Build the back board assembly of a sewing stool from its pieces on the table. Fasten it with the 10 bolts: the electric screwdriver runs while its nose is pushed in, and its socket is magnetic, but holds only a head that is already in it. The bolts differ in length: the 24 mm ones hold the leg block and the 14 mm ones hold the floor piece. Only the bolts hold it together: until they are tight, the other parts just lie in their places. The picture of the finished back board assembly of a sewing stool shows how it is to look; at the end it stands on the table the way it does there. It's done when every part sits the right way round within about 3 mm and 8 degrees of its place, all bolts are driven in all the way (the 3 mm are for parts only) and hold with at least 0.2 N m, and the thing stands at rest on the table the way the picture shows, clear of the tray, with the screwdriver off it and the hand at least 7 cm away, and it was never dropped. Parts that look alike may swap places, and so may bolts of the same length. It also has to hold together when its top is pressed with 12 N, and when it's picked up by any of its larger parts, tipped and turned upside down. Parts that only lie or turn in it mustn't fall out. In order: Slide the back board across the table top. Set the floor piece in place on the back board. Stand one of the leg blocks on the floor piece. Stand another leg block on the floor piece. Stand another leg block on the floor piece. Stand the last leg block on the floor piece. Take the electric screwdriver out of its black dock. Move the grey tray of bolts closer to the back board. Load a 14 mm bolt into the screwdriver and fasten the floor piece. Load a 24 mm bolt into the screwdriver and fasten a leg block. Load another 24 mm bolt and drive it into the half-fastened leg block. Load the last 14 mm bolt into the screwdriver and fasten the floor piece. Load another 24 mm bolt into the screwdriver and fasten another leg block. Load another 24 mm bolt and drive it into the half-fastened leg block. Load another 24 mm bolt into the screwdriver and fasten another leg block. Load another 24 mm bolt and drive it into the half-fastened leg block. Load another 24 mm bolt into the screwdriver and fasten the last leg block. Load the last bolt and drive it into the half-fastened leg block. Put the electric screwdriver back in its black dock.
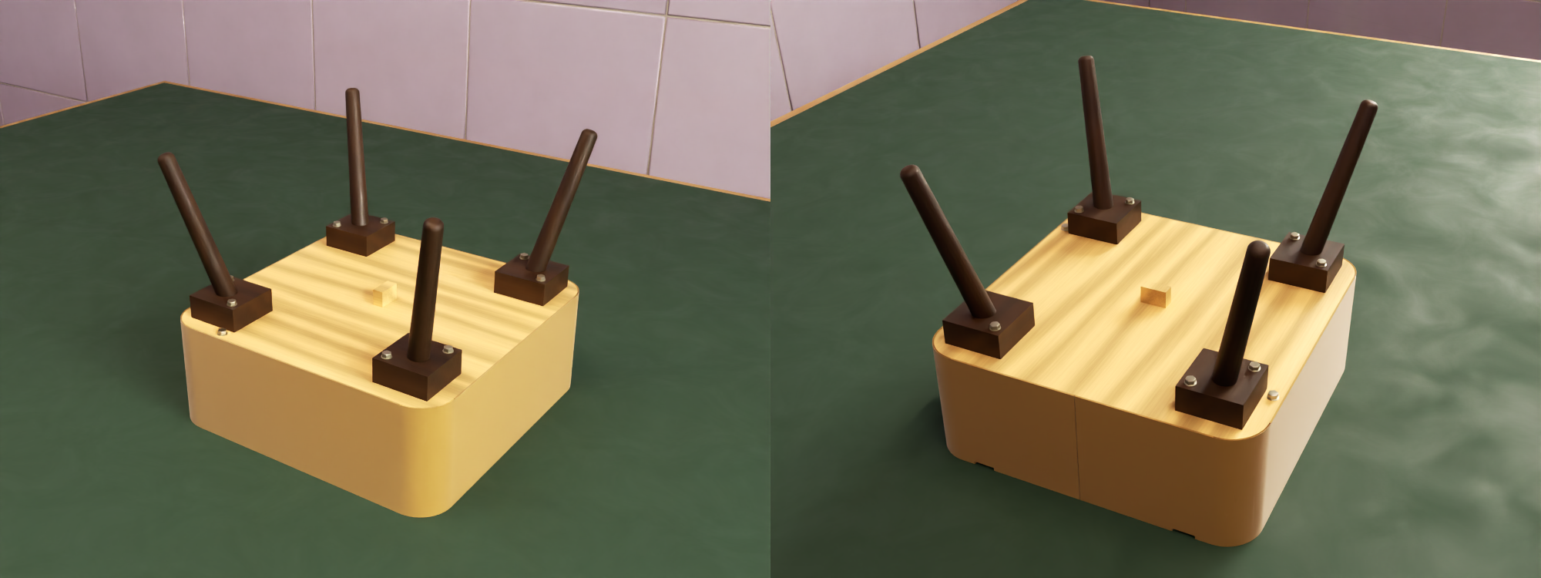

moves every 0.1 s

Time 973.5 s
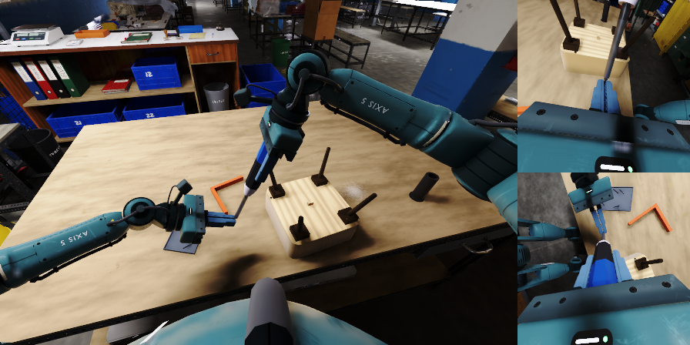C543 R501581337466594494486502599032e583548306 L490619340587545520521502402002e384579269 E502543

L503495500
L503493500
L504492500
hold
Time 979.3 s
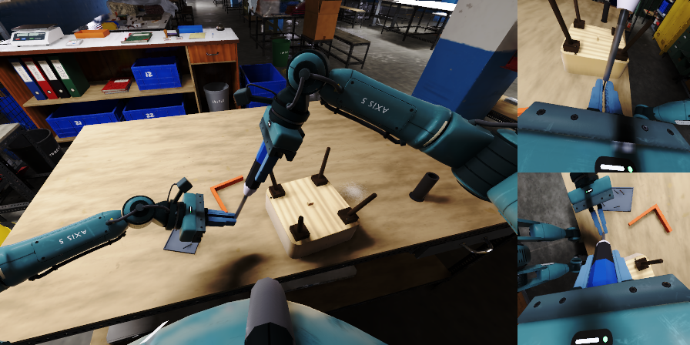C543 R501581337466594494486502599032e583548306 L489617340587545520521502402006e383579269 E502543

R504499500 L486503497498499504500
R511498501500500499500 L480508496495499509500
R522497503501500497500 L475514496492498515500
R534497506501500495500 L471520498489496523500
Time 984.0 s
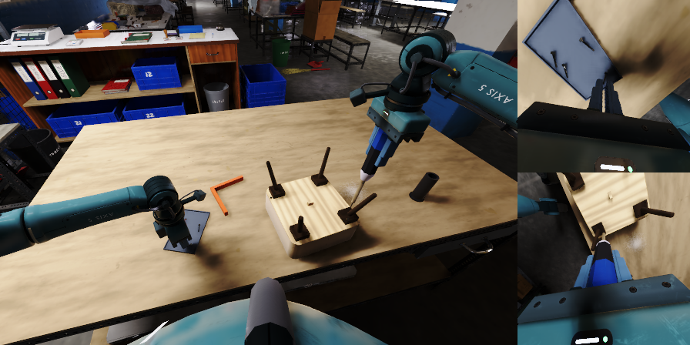C543 R569580349502600502487499599032e612541289 L445650337497600498551500414006e388569285 E502543

R500503501 L501508501
R500501500 L501506500
R500501499 L501505500
L500504500
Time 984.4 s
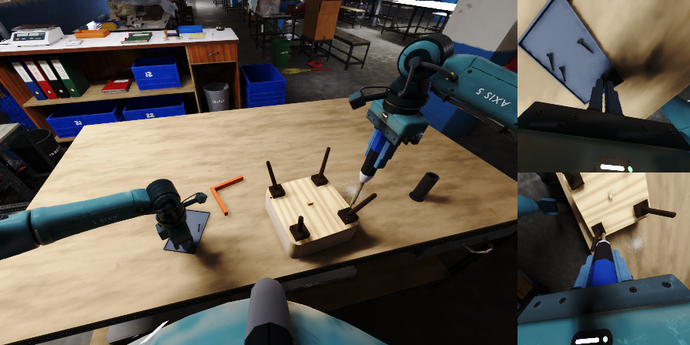C543 R569581349502600502487499599032e612542289 L445653337497600498551500414006e389570286 E502543

R500500500
R500500500
L500500500
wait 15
L500501500
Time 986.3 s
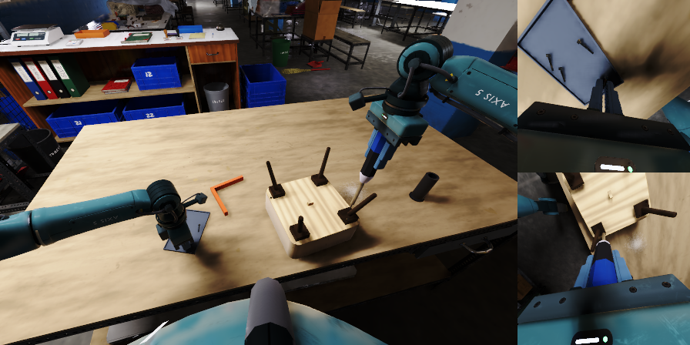C543 R569582349502600502487499599032e612542289 L445653337497600498551500414006e389571286 E502543

R500501500 L500505499
R499502500 L500507499500500500497
hold
hold
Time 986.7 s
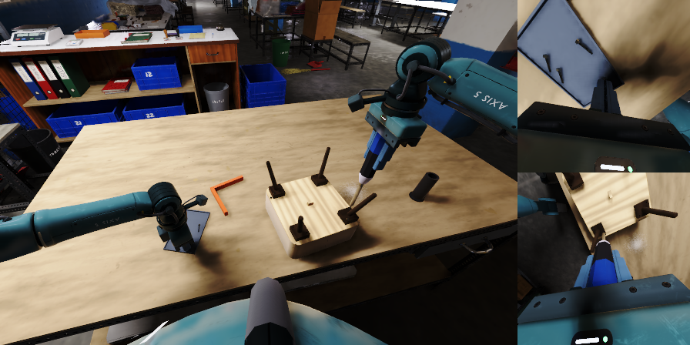C543 R569582349502600502487498599032e612542289 L445655337497600498551500414002e390571286 E502543

hold
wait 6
R500502500
R501507500
R501510500
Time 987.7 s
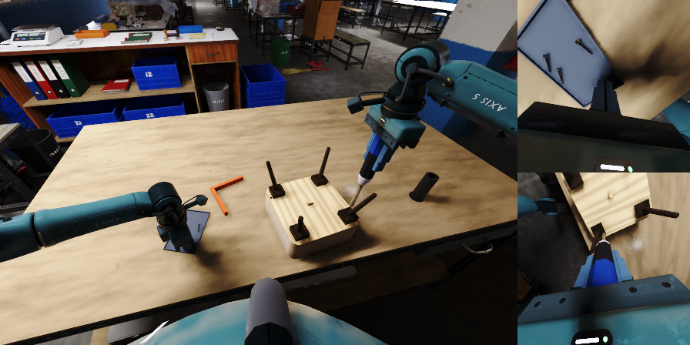C543 R569584349502600502487498599032e612543289 L445655337497600498551500414002e390571286 E502543

R500510500
R500509500
R500510500
R500509500
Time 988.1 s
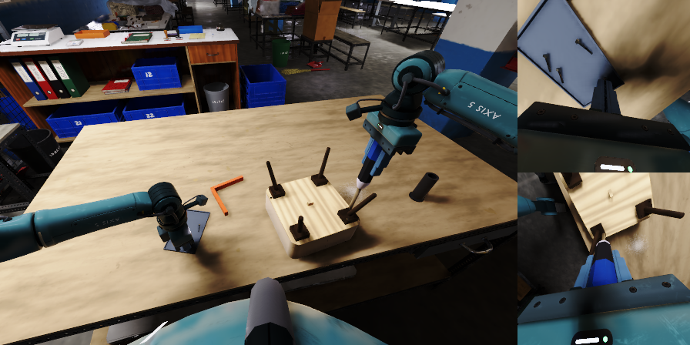C543 R569587349502600502487498599032e612544289 L445655337497600498551500414002e390572286 E502543

R500507500
R500506500
hold
hold
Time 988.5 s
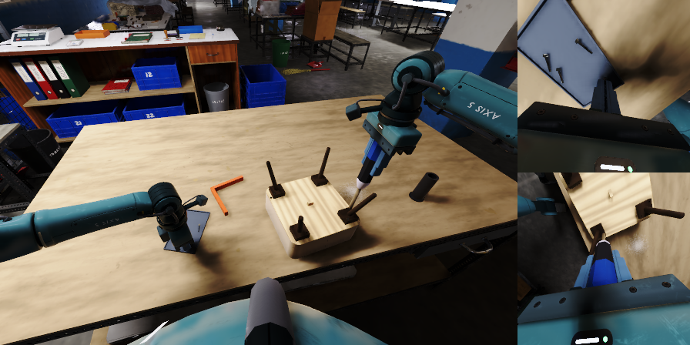C543 R569587349502600502487498599032e612544289 L445655337497600498551500414002e390571286 E502543

hold
R500506500
hold
R500506500
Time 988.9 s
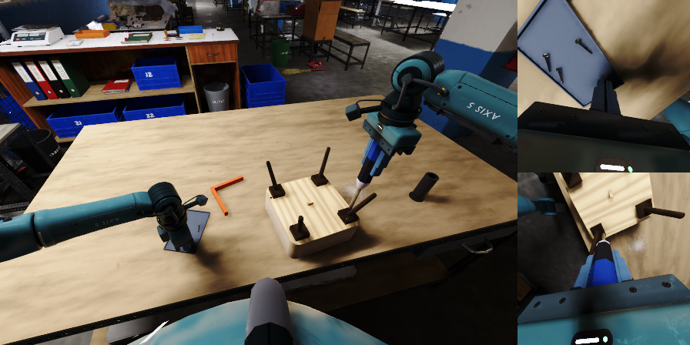C543 R569587349502600502487498599032e612544289 L445655337497600498551500414002e390571286 E502543

hold
R500506500
hold
R500507500
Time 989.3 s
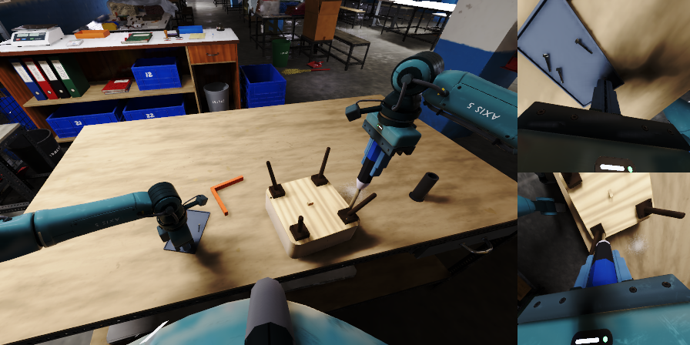C543 R569587349502600502487498599032e612545289 L445655337497600498551500414002e390571286 E502543

hold
R500506500
hold
hold
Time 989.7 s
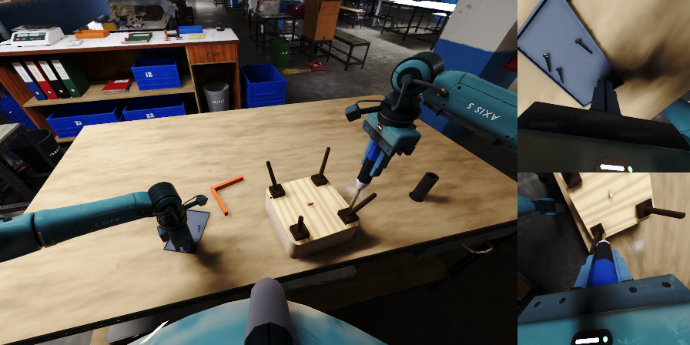C543 R569587349502600502487498599032e612545289 L445655337497600498551500414002e390571286 E502543

R500506500
hold
R500506500
hold
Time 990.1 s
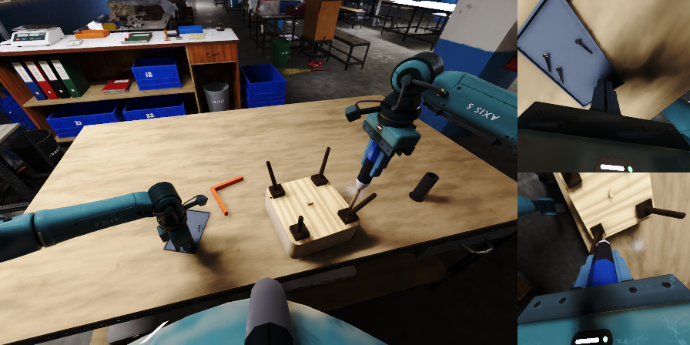C543 R569588349502600502487498599032e612545289 L445655337497600498551500414002e390571286 E502543

R500506500
hold
R500507500
hold
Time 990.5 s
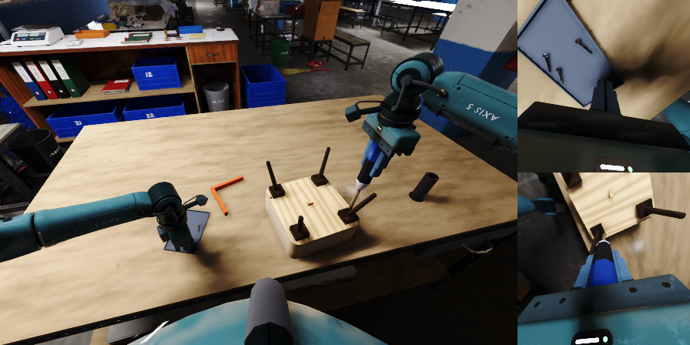C543 R569588349502600502487498599032e612545289 L445655337497600498551500414002e390571286 E502543

R500506500
hold
hold
R500506500
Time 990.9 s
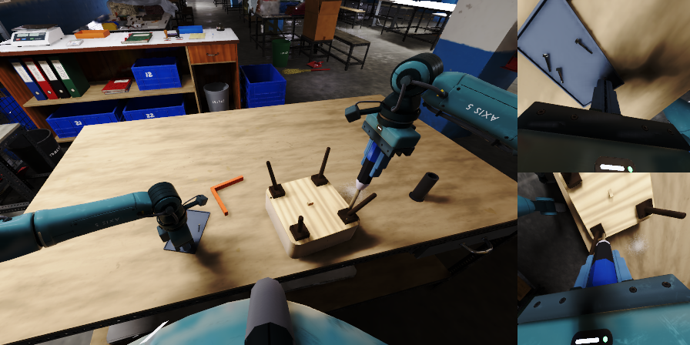C543 R569588349502600502487498599032e612545289 L445655337497600498551500414002e390571286 E502543

hold
R500506500
hold
R500507500
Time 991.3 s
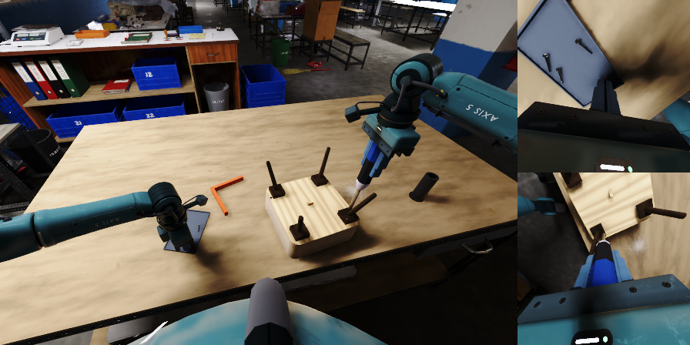C543 R569588349502600502487498599032e612545289 L445655337497600498551500414002e390571286 E502543

hold
R500506500
hold
hold
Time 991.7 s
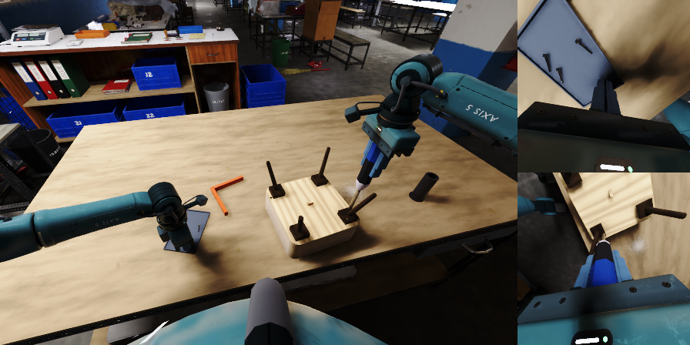C543 R569588349502600502487498599032e612545289 L445655337497600498551500414002e390571286 E502543

R500506500
hold
R500506500
hold
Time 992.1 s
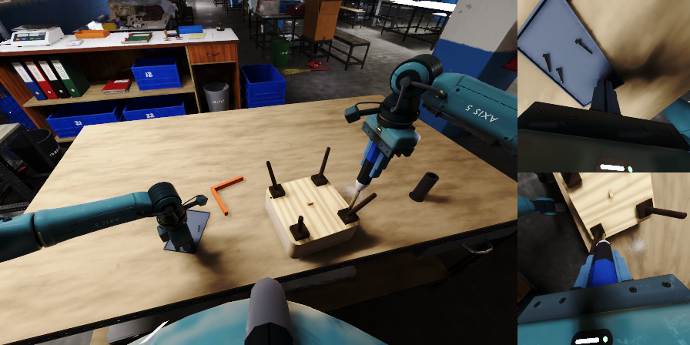C543 R569588349502600502487498599032e612545289 L445655337497600498551500414002e390571286 E502543

R500507500
hold
R500506500
hold
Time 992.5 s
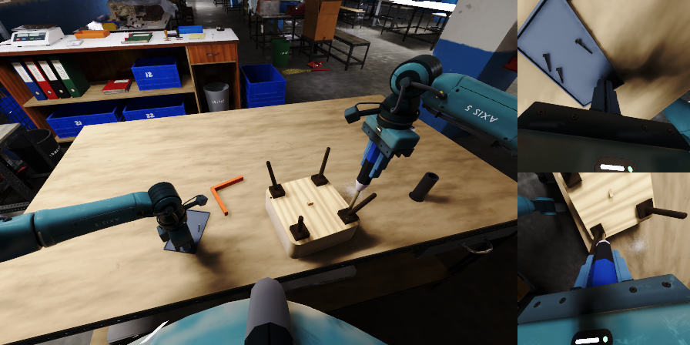C543 R569589349502600502487498599032e612545289 L445655337497600498551500414002e390571286 E502543

hold
R500506500
hold
R501507500
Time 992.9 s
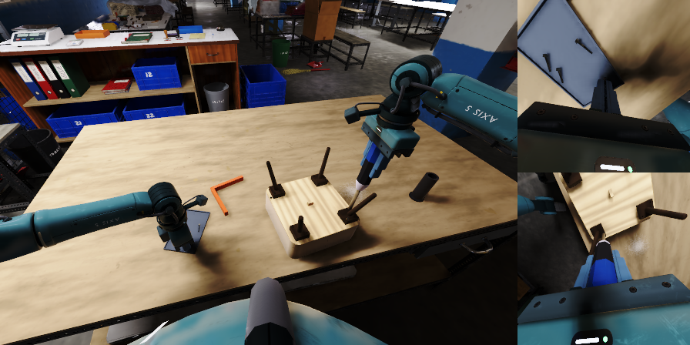C543 R569589349502600502486498599032e612545289 L445655337497600498551500414002e390571286 E502543

hold
hold
R500506500
hold
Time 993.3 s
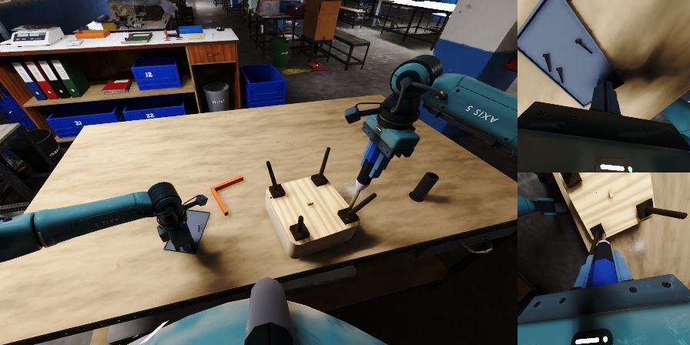C543 R569589349502600502487498599032e612545289 L445655337497600498551500414002e390571286 E502543

hold
hold
hold
hold
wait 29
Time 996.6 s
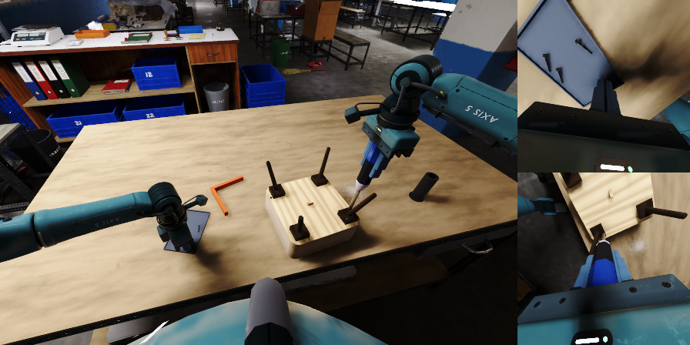C543 R569589349502600502487498599032e612545289 L445655337497600498551500414002e390571286 E502543

R500503500499496500500 L500498500
R500497500499493500500 L500493501
R500480500500495500500 L501485501
R496465499500498501500 L503478501500501498500
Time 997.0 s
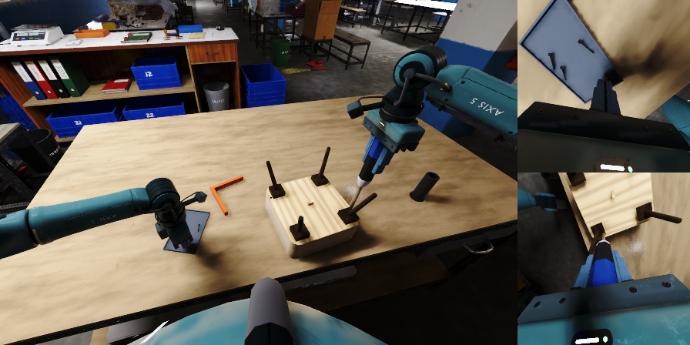C543 R569583349501600502480498598032e612544288 L446650337497600498551500414002e389570285 E502543

R481468496499500503500 L509476501502502492500
R464485494498501505500 L516478501504504486500
R453498492498501507500 L526482502506506479500
R449502491498502508500 L533485502508508473500
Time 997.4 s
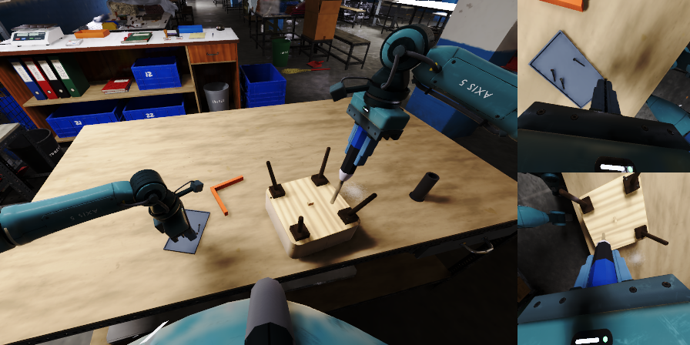C543 R553578346493600499482499598032e607542293 L457641338522597505544494410002e385567282 E502543

R447502490498502508500 L537486500510509470500
R446501490498501508500 L539485500512509468500
R447502491498501509500 L538484501513509467500
R448503491498502509500 L537483502514508468500
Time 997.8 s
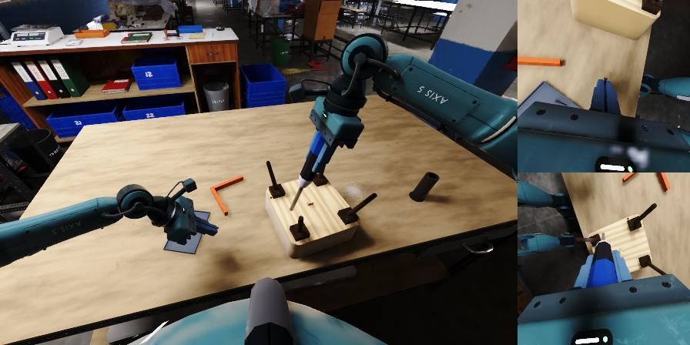C543 R529579342481598497484500599032e598545300 L476631339565574514527494404002e381570274 E502543

R448503490498502508500 L533485502513506472500
R449503489498501508500 L528487502511504476500
R454502491498501508500 L519490501509502482500
R461501493499501507500 L511494500506501489500
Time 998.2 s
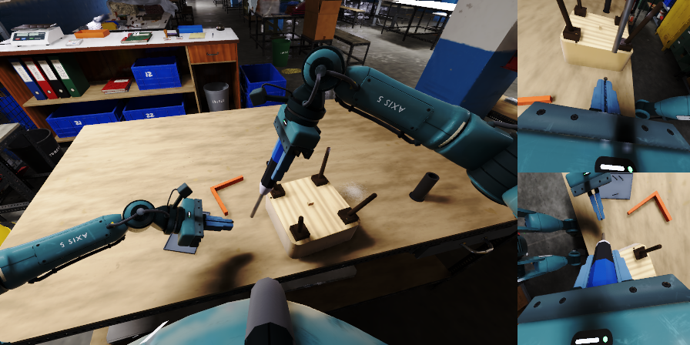C543 R508581338469595494486502599032e588548305 L488623340586548519522501402002e383579269 E502543

R472501496499501505500 L505497500503501495500
R484501498
R494500500
R498499500500500501500
